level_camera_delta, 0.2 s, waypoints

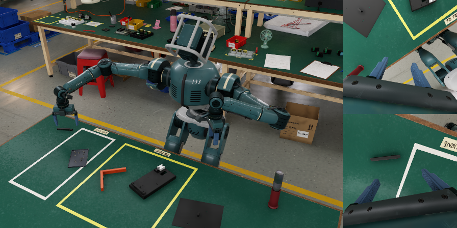R -631 1120 1687, 0 100 0, 100 0 0, 110. L 191 956 1302, 0 100 0, -19 0 98, 60. Base. Camera 1202, 0 53 85, 100 1 0

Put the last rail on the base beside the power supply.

R473504529500506501500 L500500500 B500500500
